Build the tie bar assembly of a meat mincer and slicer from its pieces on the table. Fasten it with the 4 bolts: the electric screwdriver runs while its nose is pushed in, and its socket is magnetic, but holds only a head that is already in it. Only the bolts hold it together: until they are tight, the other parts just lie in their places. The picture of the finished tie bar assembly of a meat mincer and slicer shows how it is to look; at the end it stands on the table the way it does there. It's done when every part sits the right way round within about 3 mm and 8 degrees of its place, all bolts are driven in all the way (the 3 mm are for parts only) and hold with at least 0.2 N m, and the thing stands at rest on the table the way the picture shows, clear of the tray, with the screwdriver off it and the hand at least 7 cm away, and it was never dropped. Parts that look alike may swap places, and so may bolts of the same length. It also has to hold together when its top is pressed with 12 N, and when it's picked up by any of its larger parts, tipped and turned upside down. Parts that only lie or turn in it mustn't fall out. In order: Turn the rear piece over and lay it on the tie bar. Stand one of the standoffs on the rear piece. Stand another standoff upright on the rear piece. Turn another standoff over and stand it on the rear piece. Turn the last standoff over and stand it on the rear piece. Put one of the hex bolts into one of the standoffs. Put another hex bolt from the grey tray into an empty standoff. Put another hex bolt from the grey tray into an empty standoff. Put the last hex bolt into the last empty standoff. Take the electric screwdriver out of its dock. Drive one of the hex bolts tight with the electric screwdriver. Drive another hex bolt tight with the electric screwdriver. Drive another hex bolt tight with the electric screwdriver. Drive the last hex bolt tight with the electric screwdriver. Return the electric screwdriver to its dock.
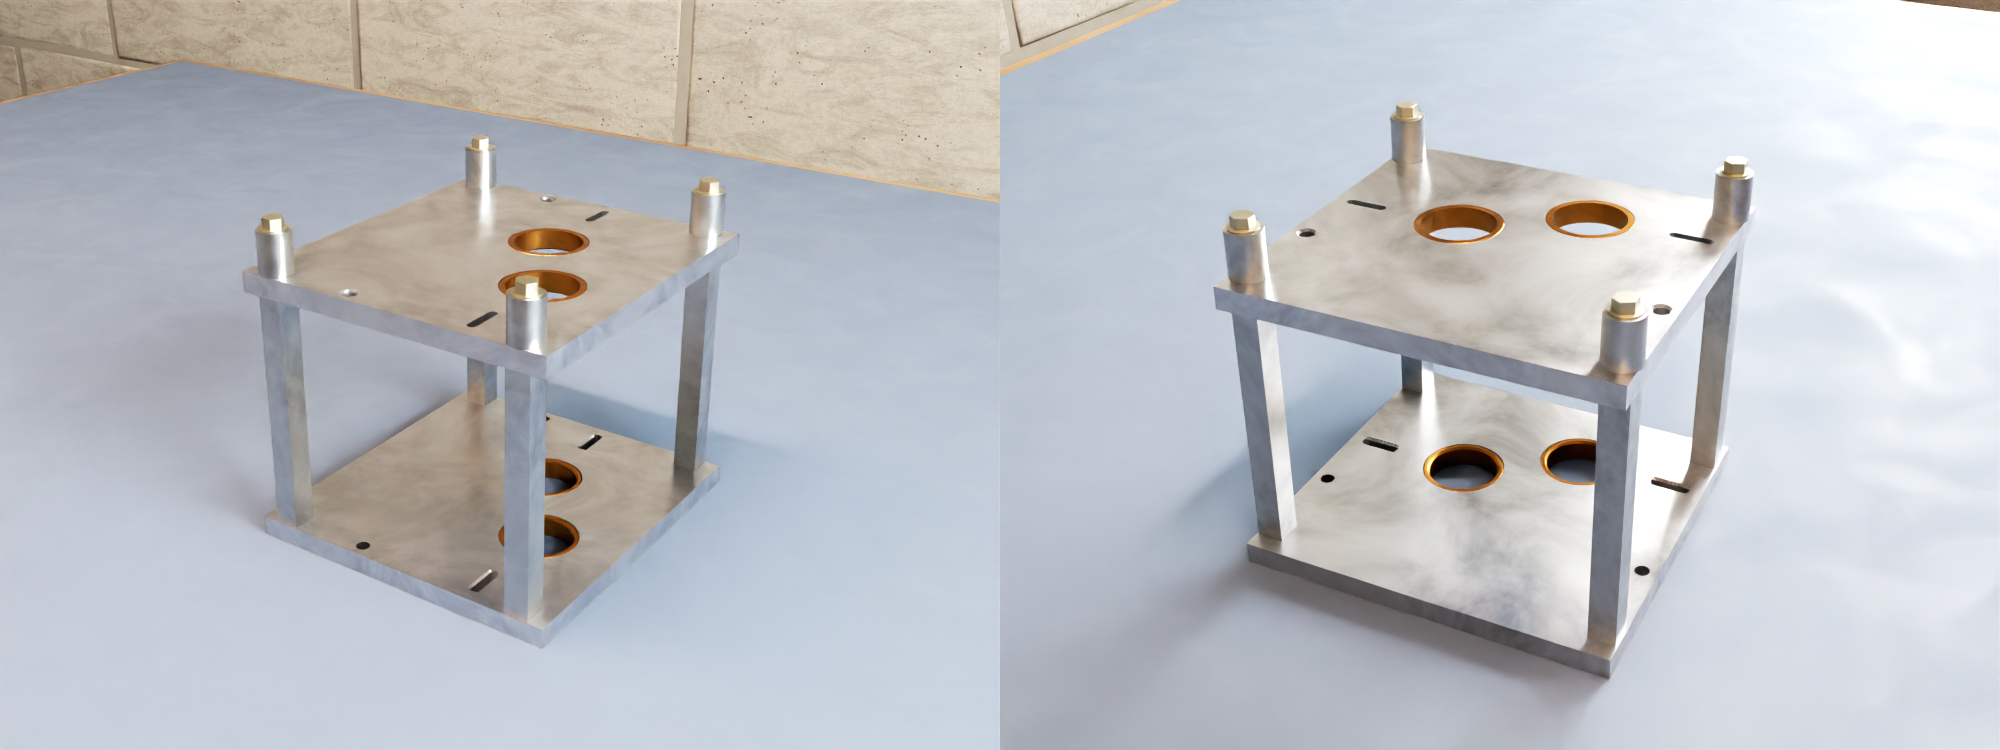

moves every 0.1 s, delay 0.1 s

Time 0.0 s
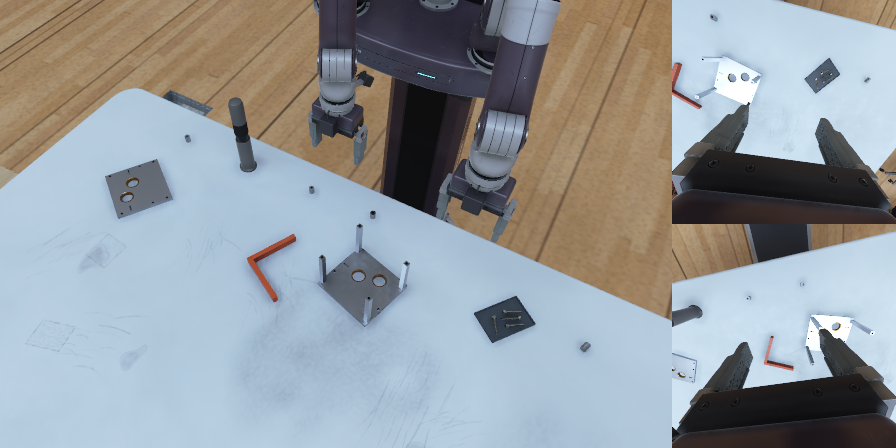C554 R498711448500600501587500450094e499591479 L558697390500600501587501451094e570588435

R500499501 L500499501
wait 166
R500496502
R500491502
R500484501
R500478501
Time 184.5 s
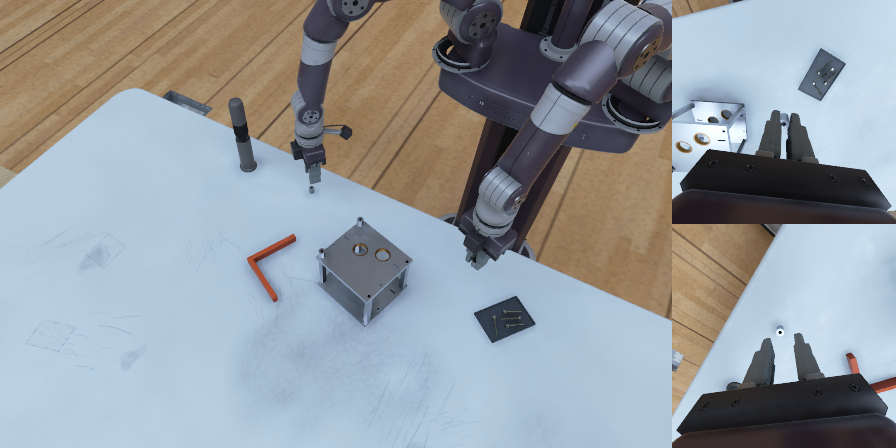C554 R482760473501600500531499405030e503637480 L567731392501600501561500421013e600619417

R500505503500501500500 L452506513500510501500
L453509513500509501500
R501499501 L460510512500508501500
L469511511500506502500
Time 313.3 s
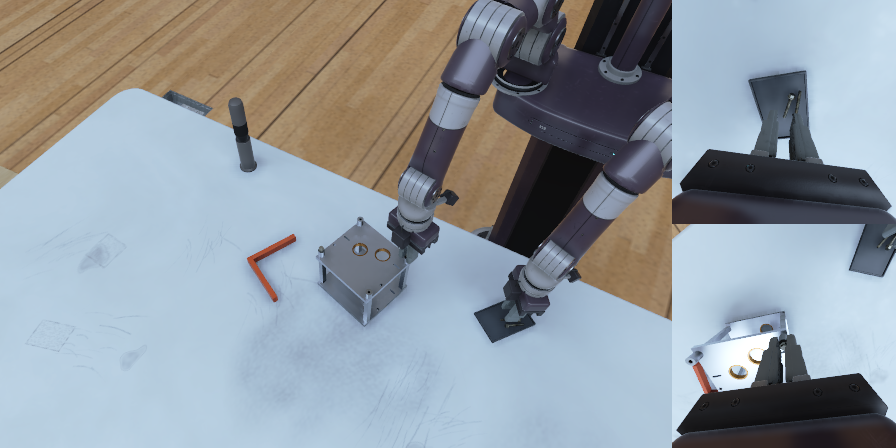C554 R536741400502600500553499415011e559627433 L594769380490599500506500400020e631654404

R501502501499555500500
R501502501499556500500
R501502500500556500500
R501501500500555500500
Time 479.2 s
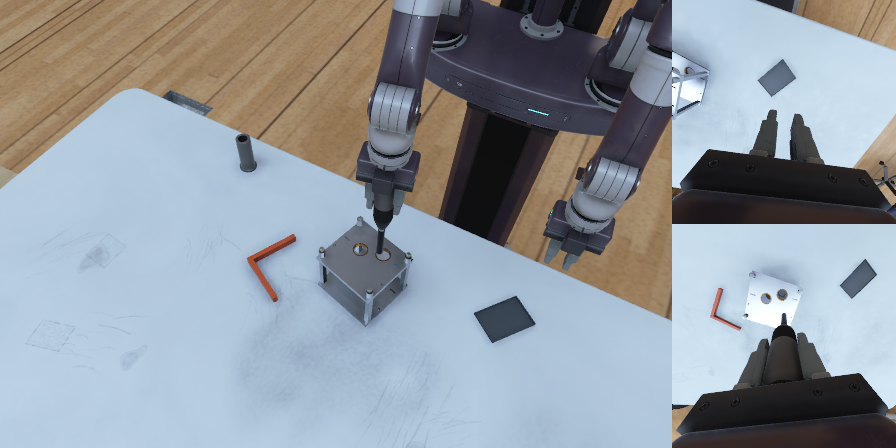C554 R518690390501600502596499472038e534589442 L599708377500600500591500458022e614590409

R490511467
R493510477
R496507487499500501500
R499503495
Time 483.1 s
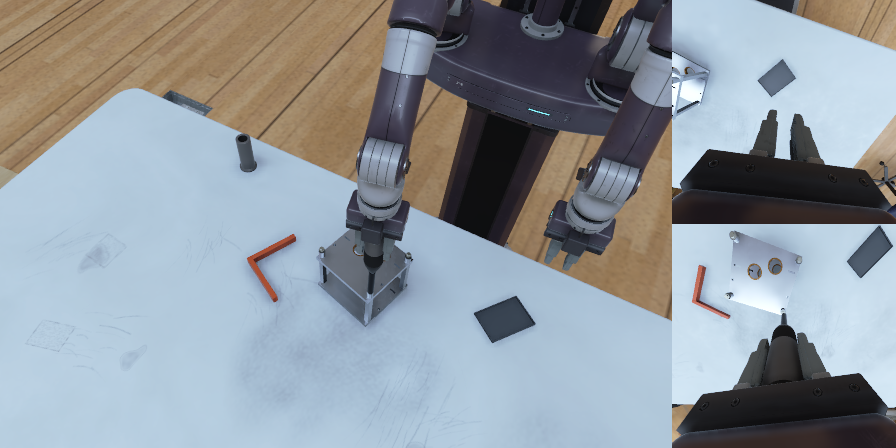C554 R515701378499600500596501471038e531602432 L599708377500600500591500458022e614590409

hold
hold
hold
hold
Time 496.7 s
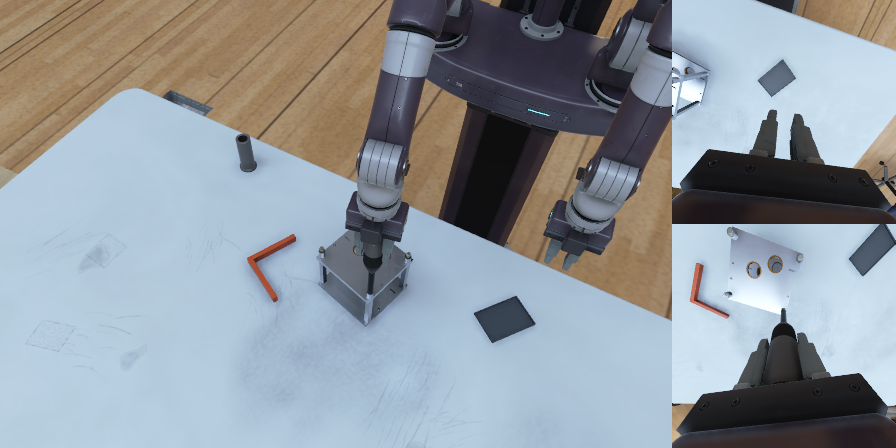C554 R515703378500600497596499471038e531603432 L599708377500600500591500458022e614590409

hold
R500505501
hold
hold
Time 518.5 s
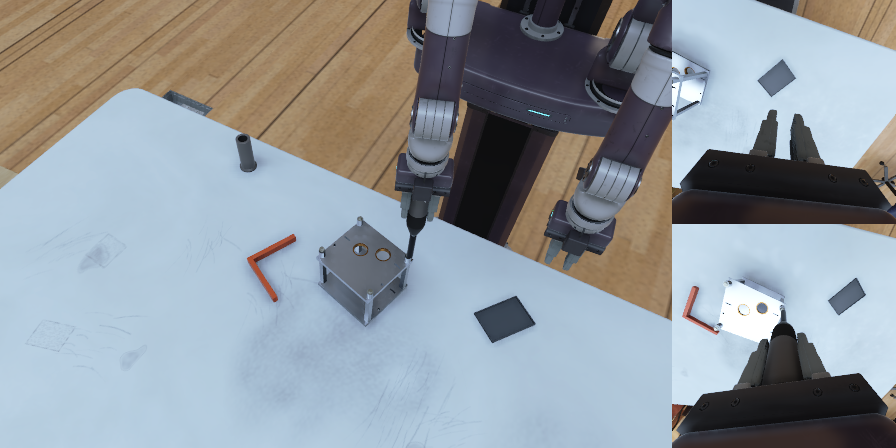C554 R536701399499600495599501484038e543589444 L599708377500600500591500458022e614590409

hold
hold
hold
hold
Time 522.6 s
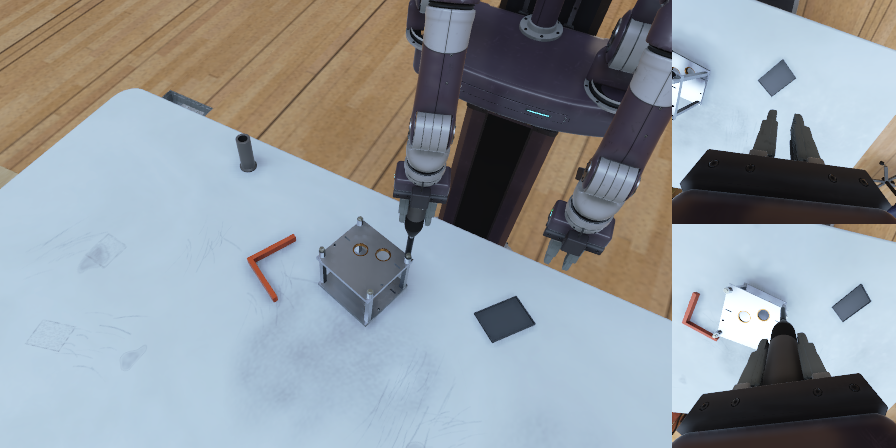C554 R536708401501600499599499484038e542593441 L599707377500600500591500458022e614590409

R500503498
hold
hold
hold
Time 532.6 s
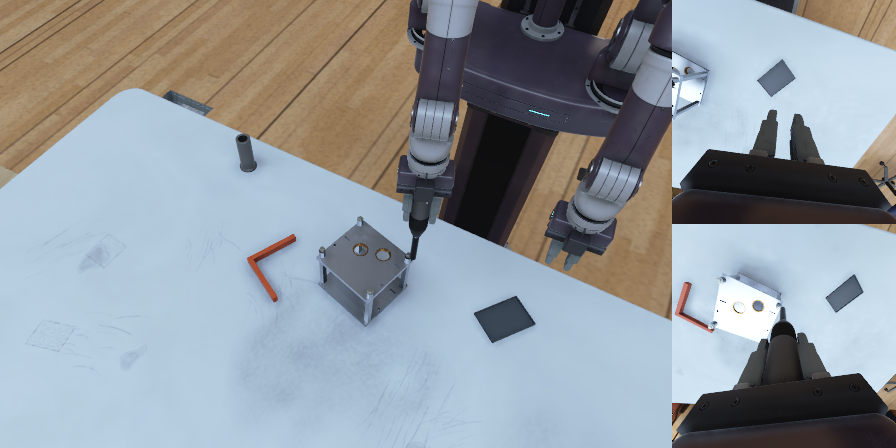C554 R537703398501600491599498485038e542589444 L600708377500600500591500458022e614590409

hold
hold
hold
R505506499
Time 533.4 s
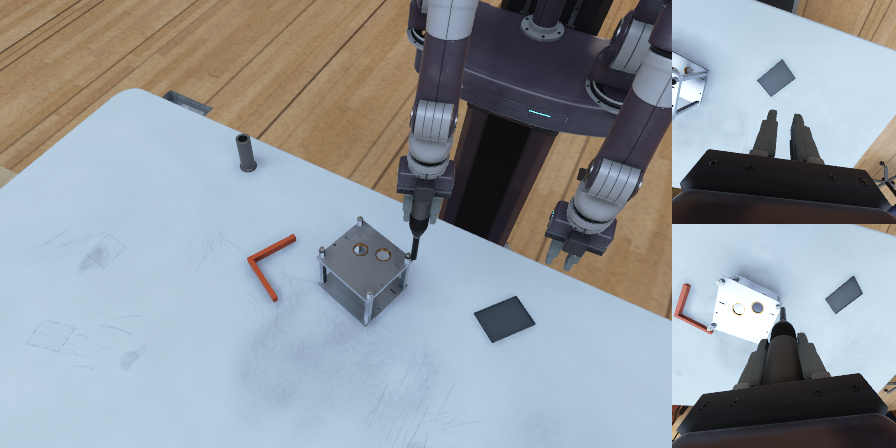C554 R537703398502600491599497485038e542590444 L600708377500600500591500458022e614590409

R497504505
hold
R501503506
R501504505
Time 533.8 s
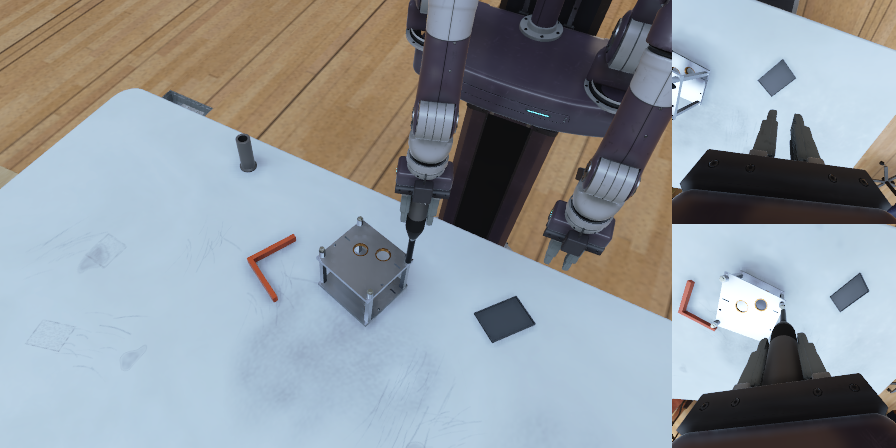C554 R536704398499600490599500485038e543590444 L599707377500600500591500458022e614590409

R501505504
hold
R502504504
R503505505
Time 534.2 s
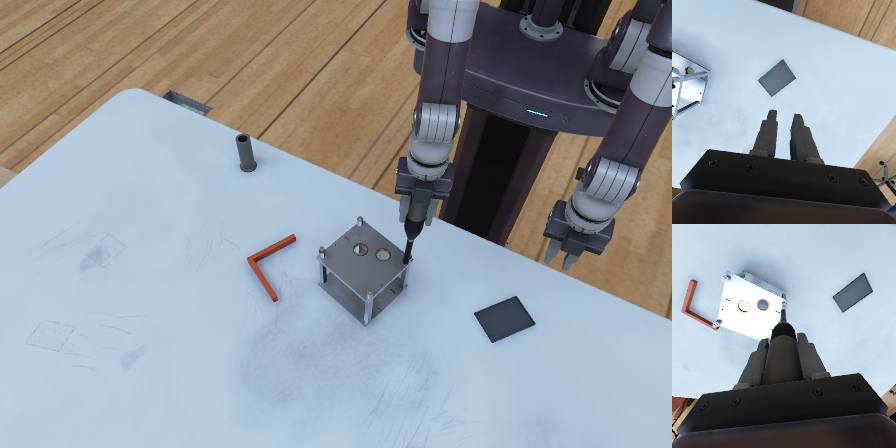C554 R536705398497600491599501485038e543590444 L599708377500600500591500458022e614590409

hold
R502504505
hold
hold
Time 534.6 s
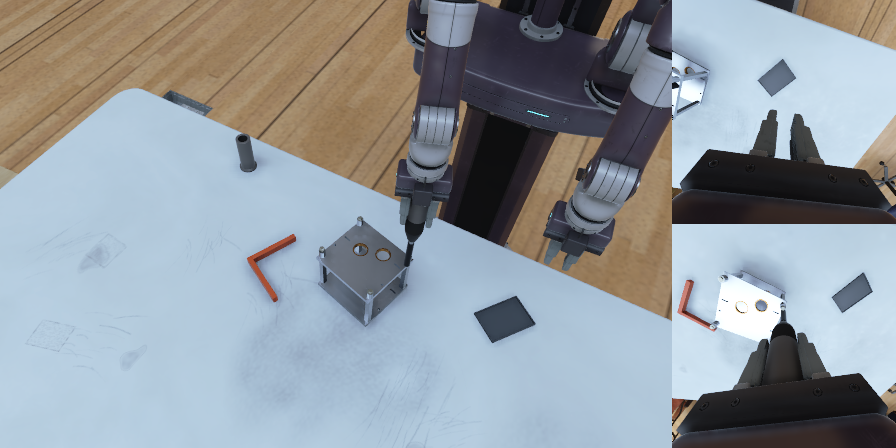C554 R536706398498600490599500485038e543591443 L599708377500600500591500458022e614590409

hold
hold
hold
hold
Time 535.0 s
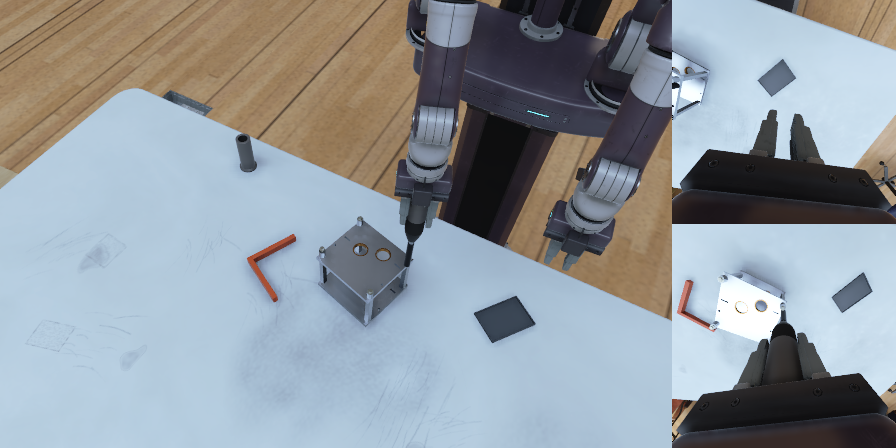C554 R536706398498599490599500485038e543591443 L599708377500600500591500458022e614590409

R501498504
R501496504
R501493504
R501490505
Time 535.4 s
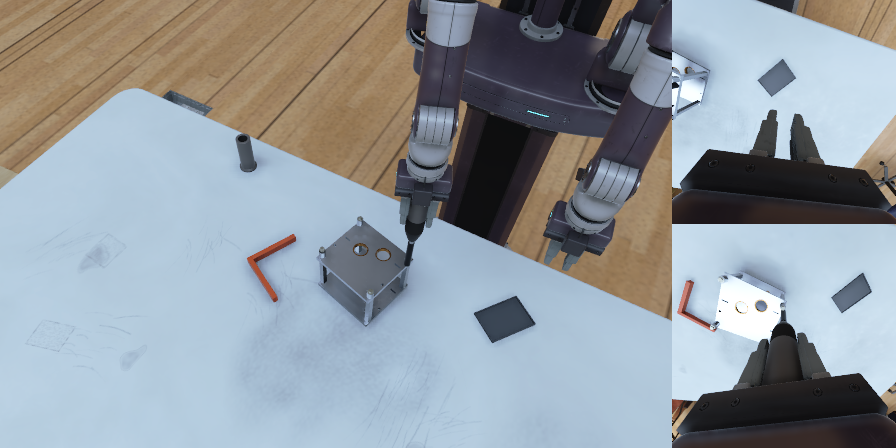C554 R536705398499600491599500485038e543590444 L599708377500600500591500458022e614590409

R501487505
R501485505
R501483503
R500484502
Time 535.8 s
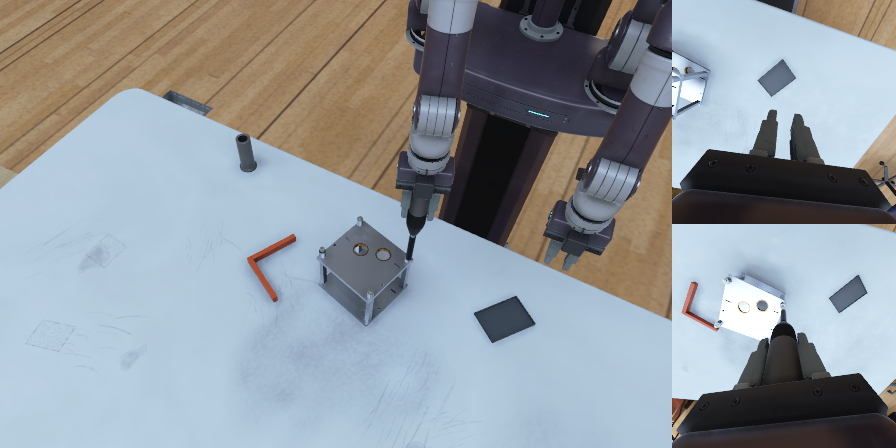C554 R536700399499600492599500485038e543587447 L599708377500600500591500458022e614590409

R500487501
R500491501
R500494500
hold
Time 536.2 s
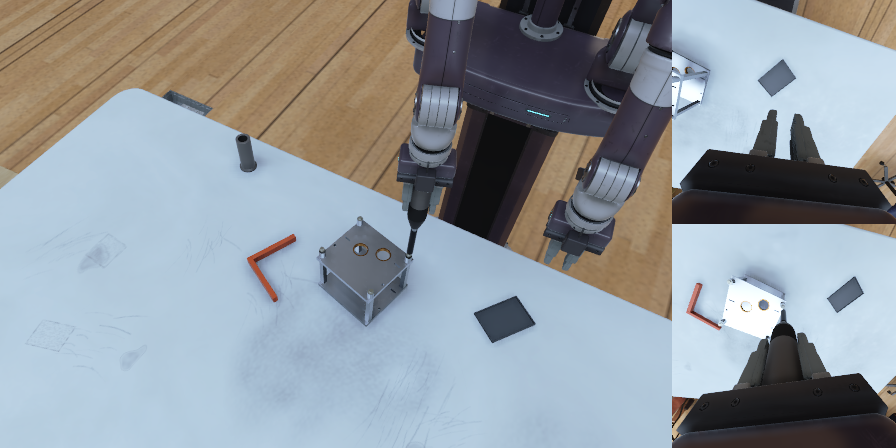C554 R536696399499600493599500485038e543585448 L599708377500600500591500458022e614590409

hold
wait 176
R501498501
R502498500 L502499500 B500499500
R503498499 L503499498 B499497500
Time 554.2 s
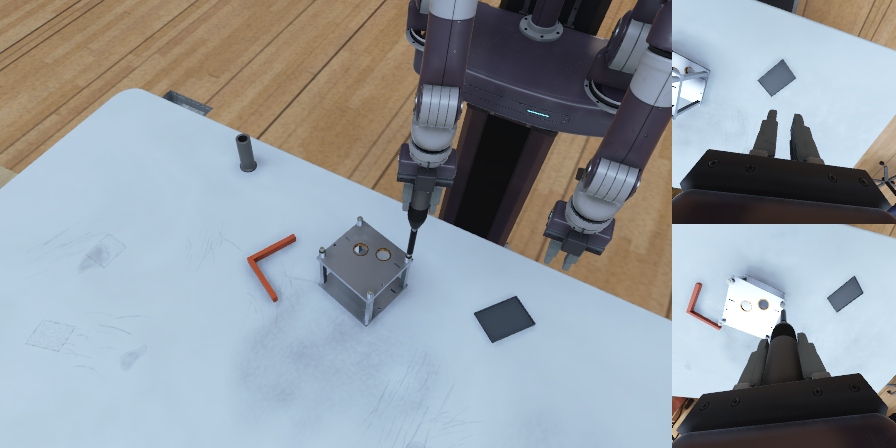C554 R537696399499600493599500485038e544585448 L599708377500600500591500458022e614590409

R505497497 L505499497 B499494500
R506497496 L506499496 B498492500
R507498495 L507499495 B498490500
R508498494 L508499494 B497488500
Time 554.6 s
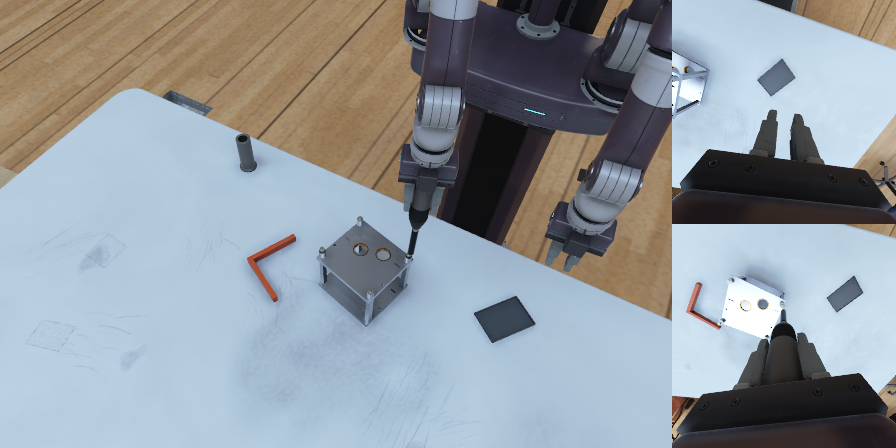C554 R537696399499600493599500485038e543586449 L600708377500600500591500458022e613590410

R509498492 L509499492 B497487500
R511498491 L510499491 B496486500
R512498491 L512498491 B496485500
R511498491 L512498491 B496485500
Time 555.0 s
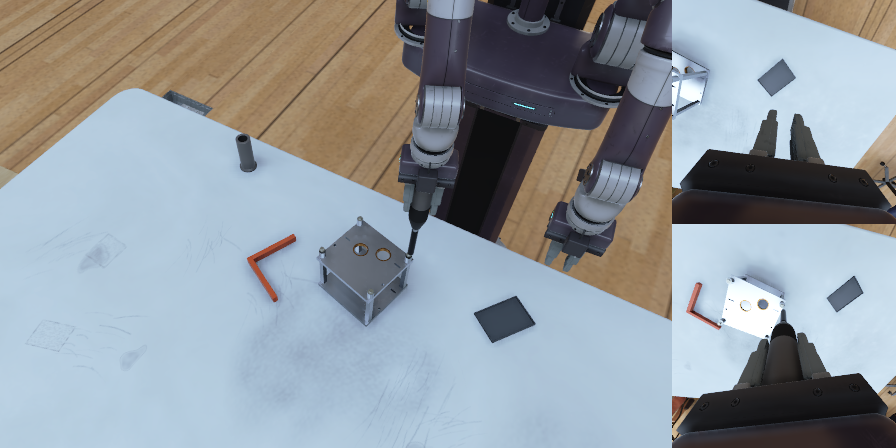C554 R537696399499600493599500485038e540588451 L599708377500600500591500458022e611591412

R511498491 L511499491 B497485500
R511498491 L511500491 B497485500
R510498492 L510499491 B497486500
R509497492 L509499492 B497487500
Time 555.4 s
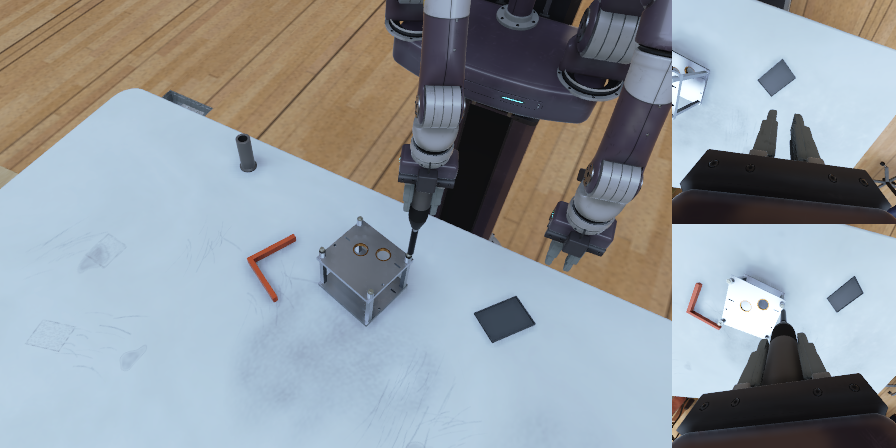C554 R537696399499600493599500485038e538590453 L599708376500600500591500458022e609592414

R509498494 L509499494 B497489500
R508498495 L508499495 B497490500
R506498497 L506499496 B498492500
R504498498 L504499498 B499495500
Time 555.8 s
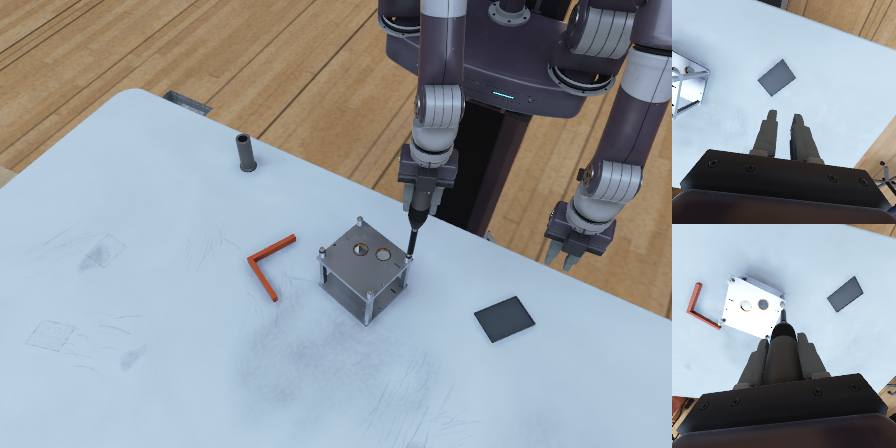C554 R537696399499600493599500485038e537591454 L599708377500600500591500458022e608592415

L502499499 B499498500
hold
R501497501
hold
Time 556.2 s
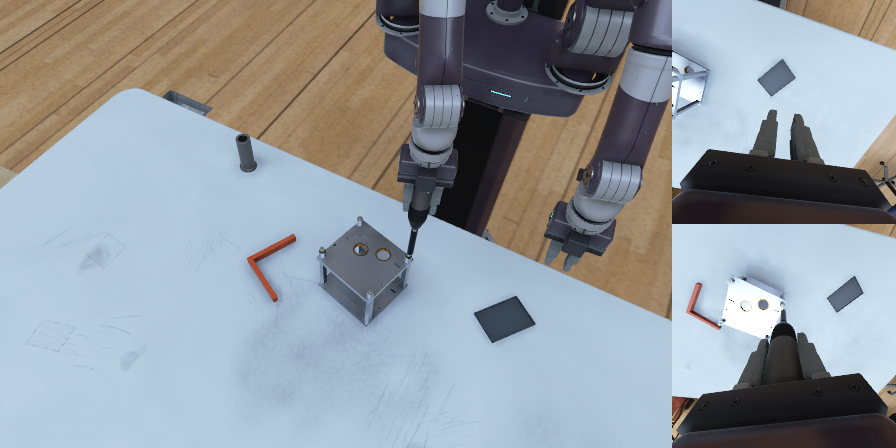C554 R537696399499600493599500485038e536591454 L600708377500600500591500458022e608592416

hold
hold
hold
hold
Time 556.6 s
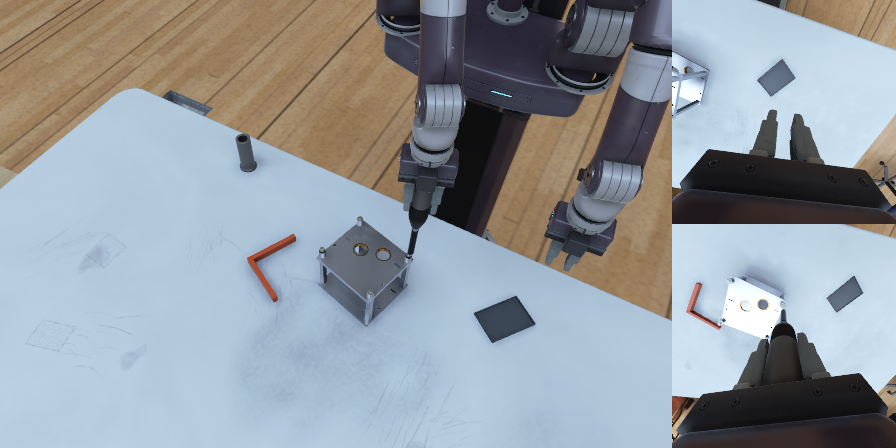C554 R537696399499600493599500485038e536591454 L600708377500600500591500458022e608592416

hold
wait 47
R499500503501500500500
R499501504502500500500
R499502504502500499500
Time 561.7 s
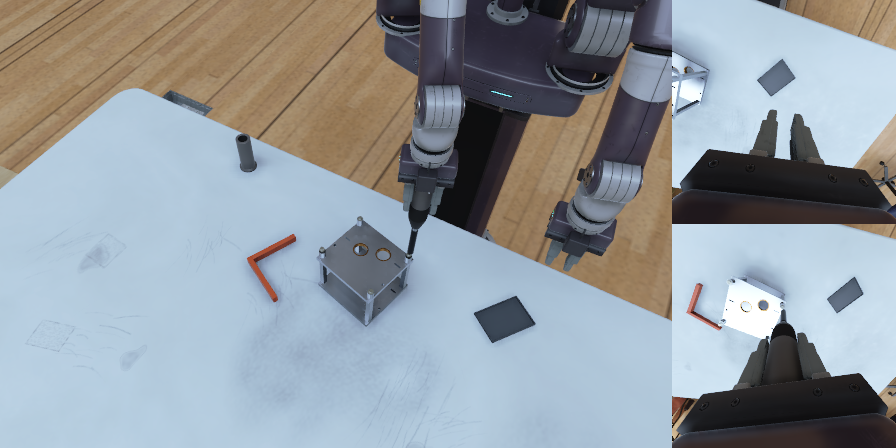C554 R537697399499600494599500485038e536591454 L600708377500600500591500458022e608592416

R499502503
R499502503501500500500
hold
hold
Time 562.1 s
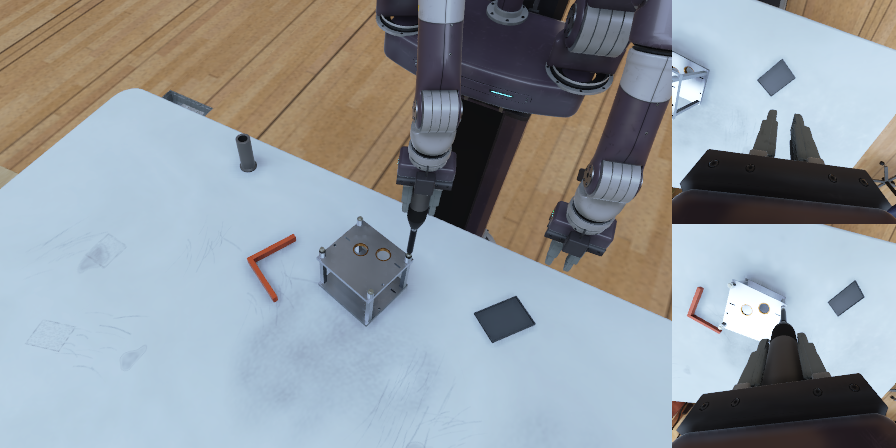C554 R536698400500600496599500485038e536593453 L600708377500600500591500458022e608592416

hold
R499497501
R499496501
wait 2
R500498502
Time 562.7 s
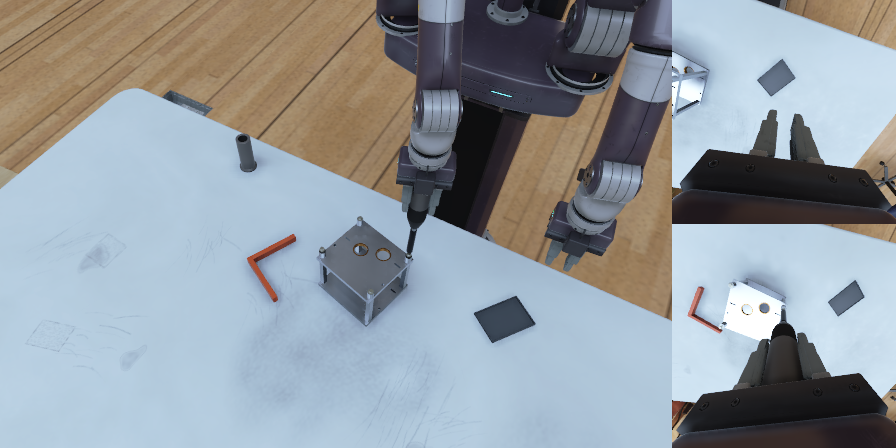C554 R536698400500600496599500485038e536592453 L600708377500600500591500458022e608592416

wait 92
R500500502
R500503501
R500505501
R500504501
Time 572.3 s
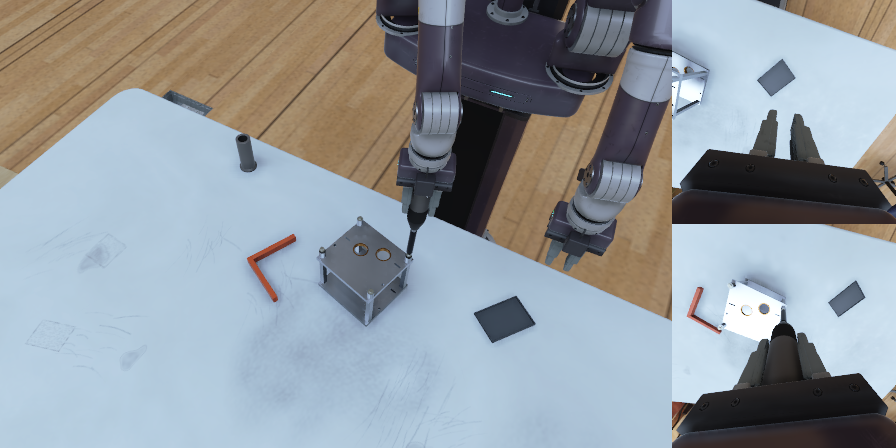C554 R536699400500600496599500485038e536593453 L600708377500600500591500458022e608592416

R500504501
R500504502
R500506502
R500506502
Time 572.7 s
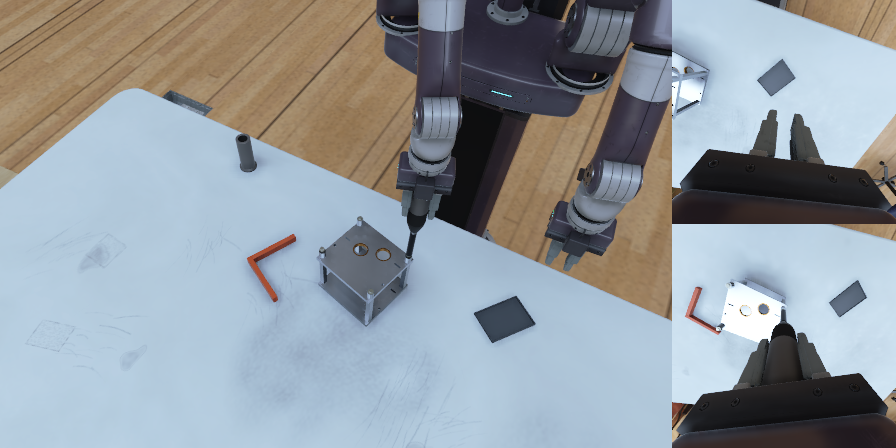C554 R537701400499600496599500485038e536594452 L600708377500600500591500458022e608592416

hold
R500504502
hold
R501505502
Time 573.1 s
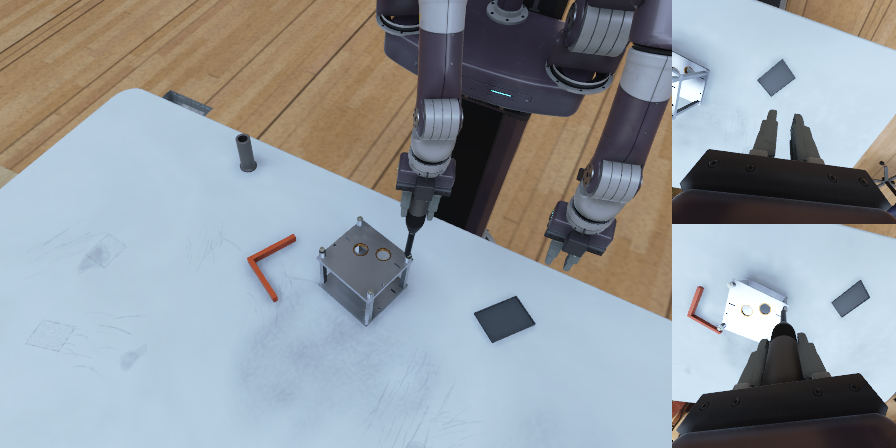C554 R536702400498600497599501485038e536595451 L599708377500600500591500458022e608593415

hold
hold
hold
hold
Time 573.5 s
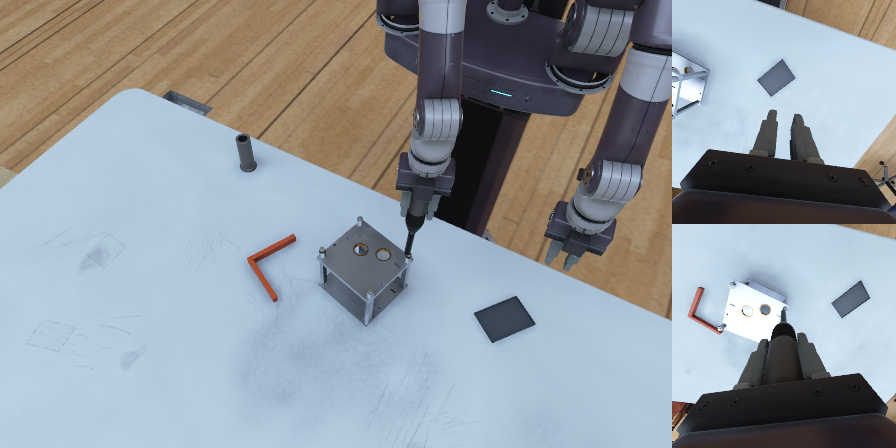C554 R536702400499600497599501485038e536595451 L599708377500600500591500458022e607593415

R500504500
hold
hold
R501505503
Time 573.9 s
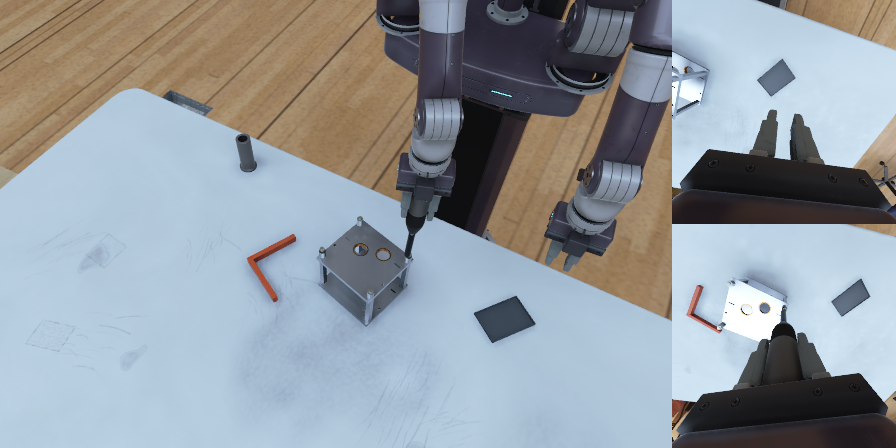C554 R536702399498600496599502485038e536595451 L599708377500600500591500458022e608593415

hold
hold
hold
hold
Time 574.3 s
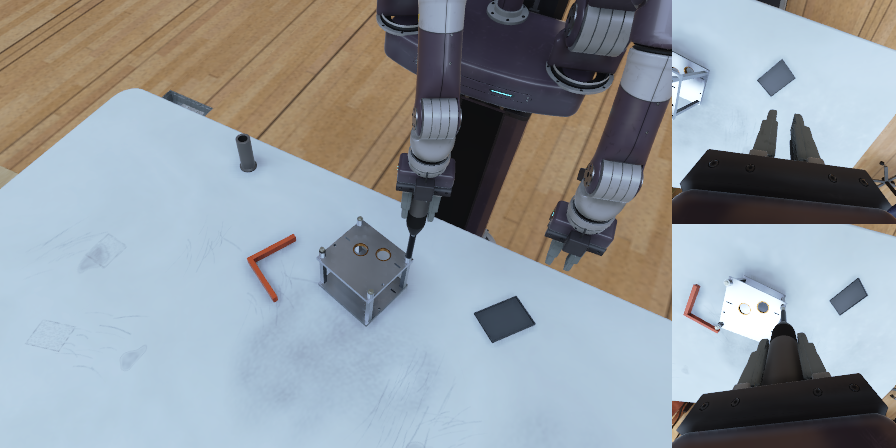C554 R536702399497600495599502485038e536595451 L599708377500600500591500458022e607593415

hold
hold
hold
hold
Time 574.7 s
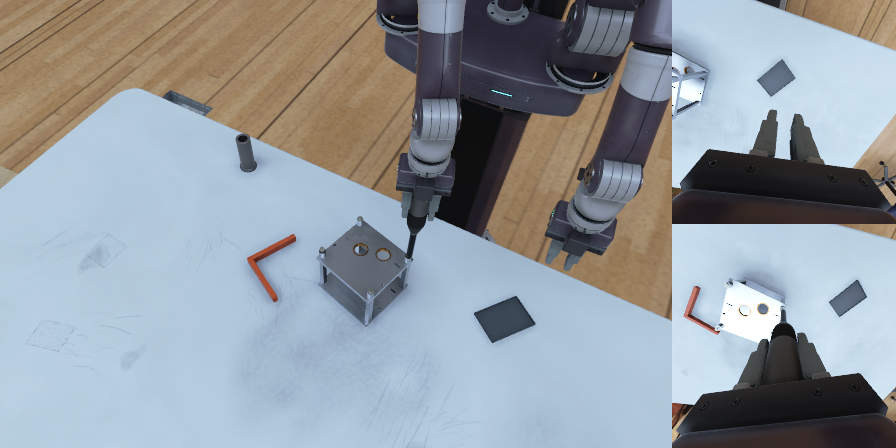C554 R536702399499600495599500485038e536595451 L600708377500600500591500458022e608593415

hold
hold
hold
hold
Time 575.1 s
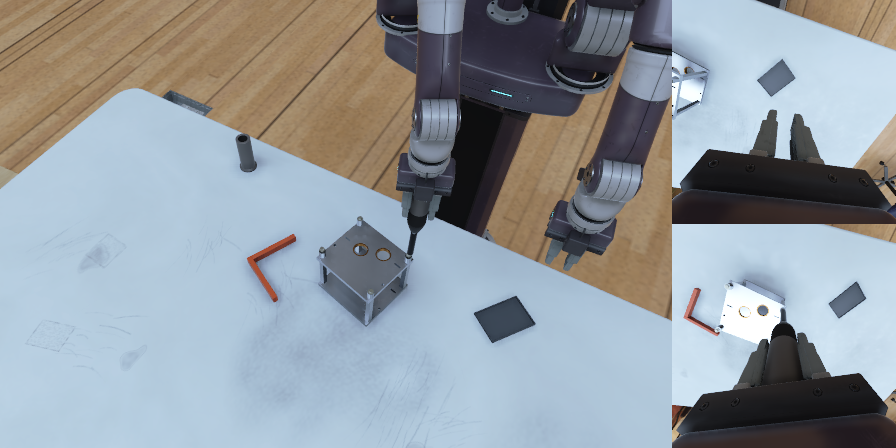C554 R537702399500600496599499485038e536595451 L600708377500600500591500458022e608593415

hold
R502506506
hold
R504503504
